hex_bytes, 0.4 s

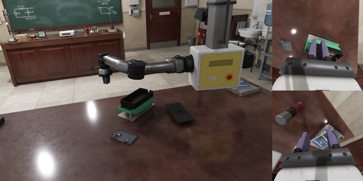R 614 540 1751, 0 100 0, 39 0 92, 51. L -246 540 1396, -2 100 -1, 45 2 89, 12. Base. Camera 779, -2 41 91, 100 6 0

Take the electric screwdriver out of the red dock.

9B343A8037F0806AD16AD800800800800800800DFB800800800
